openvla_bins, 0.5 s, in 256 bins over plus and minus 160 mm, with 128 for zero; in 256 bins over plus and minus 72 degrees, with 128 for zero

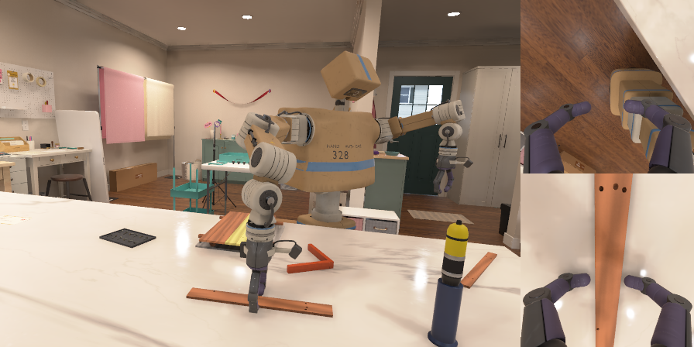R -5 278 671, -3 99 15, -17 14 -98, 45, tips 0 -31 130, 0 30 130. L 705 76 1211, -3 99 16, -79 7 -61, 44, tips 0 31 130, 0 -30 131. Base. Camera 378, 4 -99 -16

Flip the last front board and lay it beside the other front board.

128 128 128 128 128 128 68 128 133 129 128 124 128 128 128 128 128 128 128 88 128 128 128 128 128 128 128 128 128
